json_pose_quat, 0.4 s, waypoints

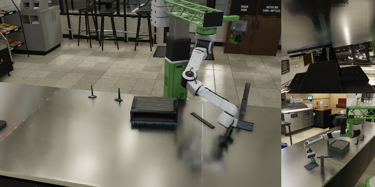R 761 -7 24, -52 67 -53, -79 -61 0, 11. Base. Camera 1940 -1018 965, -85 28 -45, 32 95 -1
{"arm": {"position": [0.761, -0.007, 0.024], "rotation": [0.213, -0.786, 0.384, 0.436], "gripper": 0.011}, "base": [0.000, 0.000, 0.000]}

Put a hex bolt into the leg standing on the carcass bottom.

{"arm": {"position": [0.762, -0.007, 0.024], "rotation": [0.214, -0.786, 0.384, 0.435], "gripper": 0.008}}
